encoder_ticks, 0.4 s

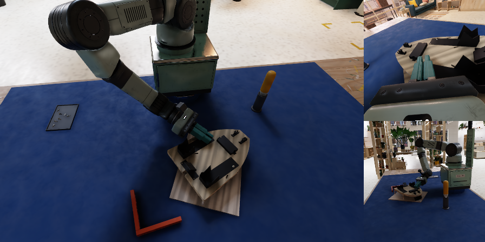R joints 46 75 19 134 107 58 -32, 361 35 81, 59 74 -31, 77 -63 -3, 6. Camera 740 -129 633, -65 12 -75, 16 99 2
2573,2905,2263,3574,3267,2703,1688,6

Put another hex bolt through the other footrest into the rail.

2545,2899,2241,3572,3271,2732,1698,21
